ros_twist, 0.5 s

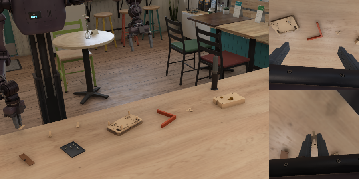R 406 -247 857, 0 0 -100, -72 70 0, 12. L 370 495 1132, 34 0 -94, 0 100 0, 110. Base. Camera 1964 -264 1662, -84 37 -41, 42 90 -5

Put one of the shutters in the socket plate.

right_twist: {linear: {x: 0.055, y: 0.060, z: 0.001}, angular: {x: 0.10, y: 0.02, z: -0.09}}
right_gripper: {position: 0.009}
left_twist: {linear: {x: 0.000, y: 0.000, z: 0.000}, angular: {x: 0.00, y: 0.00, z: 0.00}}
left_gripper: {position: 0.110}
cmd_vel: {linear: {x: 0.000, y: 0.000}, angular: {z: 0.000}}
